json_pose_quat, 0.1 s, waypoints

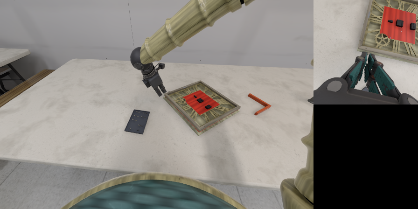R 646 41 863, 29 -34 -90, -84 -55 -6, 6. Base. Head 6 44. Camera 131 9 1264, 71 8 -70, 11 -99 0
{"arm": {"position": [0.646, 0.041, 0.863], "rotation": [0.081, 0.853, -0.469, 0.214], "gripper": 0.006}, "base": [0.000, 0.000, 0.000], "head": [0.109, 0.775]}

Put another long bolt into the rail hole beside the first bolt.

{"arm": {"position": [0.657, 0.035, 0.848], "rotation": [0.125, 0.855, -0.441, 0.243], "gripper": 0.000}, "head": [0.104, 0.776]}
